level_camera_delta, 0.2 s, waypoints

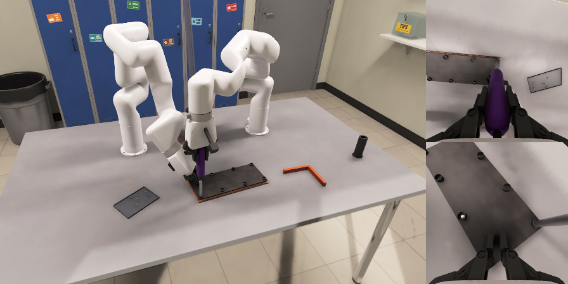R -49 772 941, 61 79 -12, -20 0 -98, 10. L -32 600 862, 0 100 0, -88 0 -48, 30. Camera 816, 1 54 84, 100 -2 0

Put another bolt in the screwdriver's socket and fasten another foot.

R500504500500500500500 L500505500500500500470
